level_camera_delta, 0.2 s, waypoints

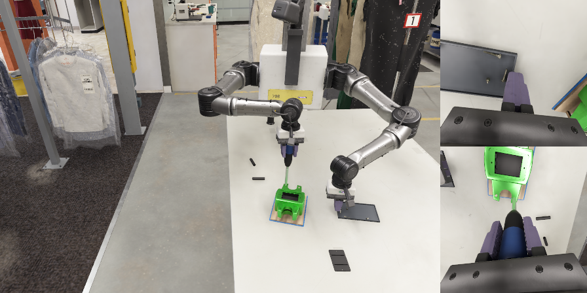R 244 667 1086, 0 100 -6, -100 0 -3, 31. L 425 849 983, 1 100 0, -98 1 18, 0. Base. Camera 878, -1 50 86, 100 3 0

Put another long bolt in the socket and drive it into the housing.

R499506502500500500469 L500499500500499500504 B500500500
